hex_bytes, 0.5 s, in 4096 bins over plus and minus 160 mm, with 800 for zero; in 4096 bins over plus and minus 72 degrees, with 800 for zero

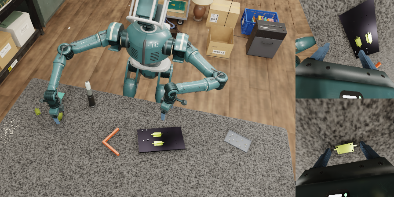R -528 1340 896, 1 100 0, 3 0 100, 92. L 152 1189 834, 0 100 0, -51 0 -86, 92. Base. Camera 1359, 3 79 62, 100 -3 0

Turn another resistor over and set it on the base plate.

7FC7FD8367F880B80031B800800800800800800298800800800
